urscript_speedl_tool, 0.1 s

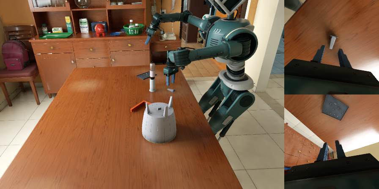R 28 447 1688, -41 91 11, -26 0 -97, 25. L 185 655 1359, 0 100 0, -72 0 -69, 44. Base. Camera 716, -1 48 88, 100 3 0

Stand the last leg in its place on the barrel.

speedl(in_tool([0.000, 0.000, 0.000, 0.00, 0.00, 0.00]), a=5) # right
rq_move(198) # right
speedl(in_tool([0.000, 0.000, 0.010, 0.00, 0.00, 0.00]), a=5) # left
rq_move(181) # left
set_base([0.000, 0.000, 0.00])
